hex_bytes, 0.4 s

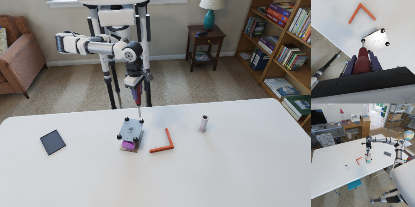R -92 561 659, 1 100 1, -43 1 -90, 37. Base. Camera 851, -1 69 73, 100 1 0

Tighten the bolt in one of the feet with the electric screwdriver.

7E2814819800800800C12800800800
